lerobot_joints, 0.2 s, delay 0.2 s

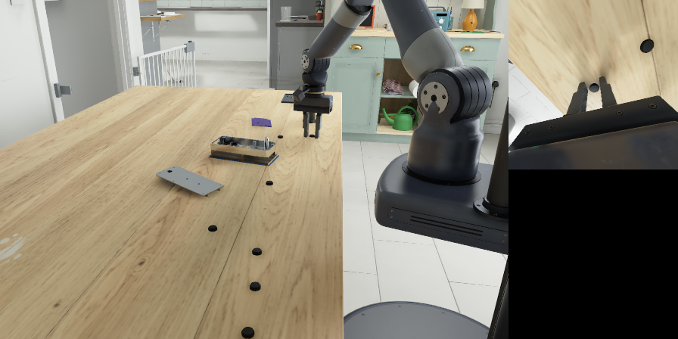R joints 32 48 87 0 46 51, 460 -245 12, 0 0 -100, 99 12 0, 24. Torso joints 430. Base. Camera -5 991 429, 44 -81 -38, -88 -47 0
{"j1.pos": 31.6, "j2.pos": 47.8, "j3.pos": 86.6, "j4.pos": 0.2, "j5.pos": 45.6, "j6.pos": 51.5, "grip.pos": 22, "t1.pos": 430.0, "forward.pos": 0.0, "left.pos": 0.0, "turn_left.pos": 0.0}

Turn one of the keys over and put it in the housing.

{"j1.pos": 31.6, "j2.pos": 47.9, "j3.pos": 86.4, "j4.pos": 0.2, "j5.pos": 45.7, "j6.pos": 51.6, "grip.pos": 16, "t1.pos": 429.9, "forward.pos": 0.0, "left.pos": 0.0, "turn_left.pos": 0.0}
